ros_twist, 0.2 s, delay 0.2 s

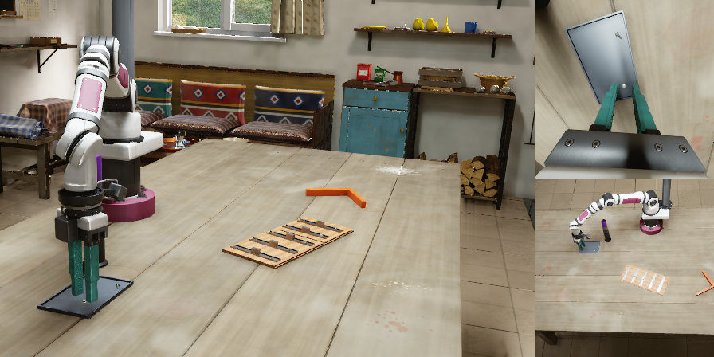R 207 -490 791, 0 1 -100, 94 -34 0, 26. Camera 752 -1339 1242, -26 93 -25, 96 28 4

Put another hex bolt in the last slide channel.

twist: {linear: {x: -0.002, y: 0.003, z: -0.005}, angular: {x: 0.00, y: 0.00, z: 0.00}}
gripper: {position: 0.014}
